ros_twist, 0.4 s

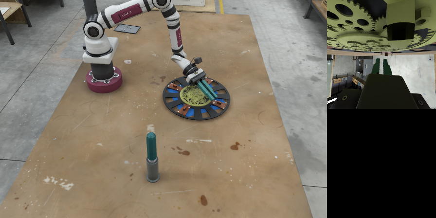R 516 -106 803, 67 -63 -39, 70 71 6, 9. Camera 385 -996 1563, -7 72 -69, 100 10 0

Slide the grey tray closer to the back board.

twist: {linear: {x: -0.107, y: 0.138, z: 0.023}, angular: {x: 0.15, y: 0.21, z: 0.01}}
gripper: {position: 0.010}
